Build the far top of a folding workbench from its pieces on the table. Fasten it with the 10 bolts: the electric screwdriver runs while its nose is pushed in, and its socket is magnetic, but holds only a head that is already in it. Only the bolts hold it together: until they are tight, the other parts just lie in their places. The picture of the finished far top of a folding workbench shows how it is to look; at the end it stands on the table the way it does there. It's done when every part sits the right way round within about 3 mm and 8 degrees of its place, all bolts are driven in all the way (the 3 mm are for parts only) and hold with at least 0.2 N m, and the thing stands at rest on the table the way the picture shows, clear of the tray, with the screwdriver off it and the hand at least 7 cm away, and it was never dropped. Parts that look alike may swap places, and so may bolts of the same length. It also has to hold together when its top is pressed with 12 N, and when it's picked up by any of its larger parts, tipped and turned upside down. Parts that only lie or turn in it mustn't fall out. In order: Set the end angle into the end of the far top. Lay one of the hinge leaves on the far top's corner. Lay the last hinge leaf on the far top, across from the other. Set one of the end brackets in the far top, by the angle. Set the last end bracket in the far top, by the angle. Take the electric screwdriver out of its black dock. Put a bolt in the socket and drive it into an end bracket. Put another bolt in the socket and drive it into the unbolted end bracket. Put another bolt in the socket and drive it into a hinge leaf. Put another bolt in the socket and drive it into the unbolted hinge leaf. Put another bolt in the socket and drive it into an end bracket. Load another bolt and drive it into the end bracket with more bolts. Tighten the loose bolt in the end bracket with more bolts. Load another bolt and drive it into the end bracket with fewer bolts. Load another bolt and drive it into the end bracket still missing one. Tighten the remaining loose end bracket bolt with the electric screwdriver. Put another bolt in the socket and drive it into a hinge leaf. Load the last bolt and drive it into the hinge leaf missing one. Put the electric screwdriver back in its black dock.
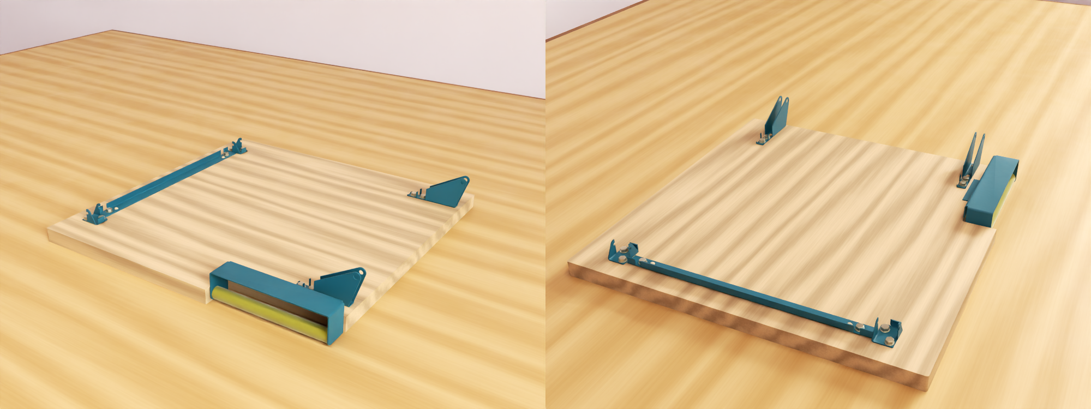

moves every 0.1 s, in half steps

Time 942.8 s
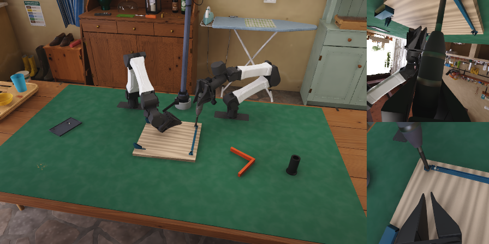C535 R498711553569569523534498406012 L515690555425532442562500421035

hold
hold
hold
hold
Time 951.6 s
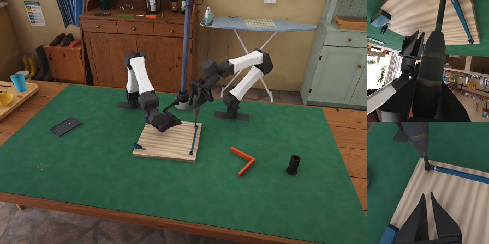C535 R498711553569569523534498406012 L511690550432550446563502423035

hold
hold
hold
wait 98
R499504506497494503500 L500502498502500498500
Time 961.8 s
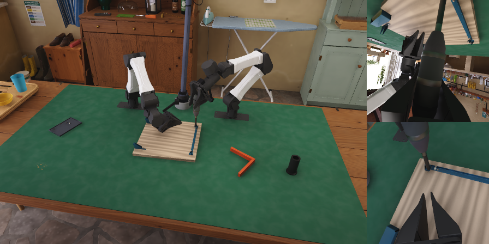C535 R498711553569569523534498406012 L511690550432550446563502423035

R500504516492484508500 L508520500506500490500
R494506536485466518500 L523548509512502481500
R485510554479450525500 L540578522520502469500
R475514565478438529500 L554598533524502460500
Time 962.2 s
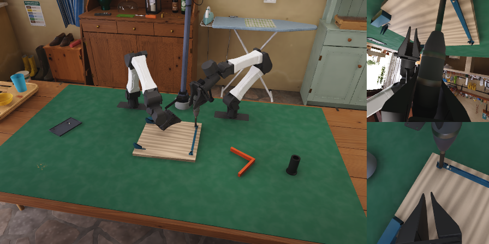C535 R496712560555578530553494416012 L511691550433552447563501422035

R467520565482436529500 L567616543531500452500
R470530552486448521500 L571622544532500450500
R479540533493466514500 L573620545
R491540516 L572618548
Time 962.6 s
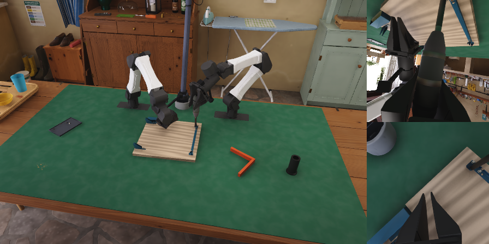C535 R492717568536586537575496434012 L511692550434553447563501422035

R496536509
R497528505
R497522503 L574614547531502454500
R497520503499496504500
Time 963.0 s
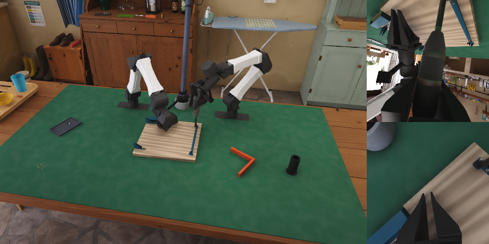C535 R492721568536586537576497435012 L511692549434553447563501422035

R495524503497496507500
R487530499496498509500
R481540498495496513500
R479546498493496516500 L570614548
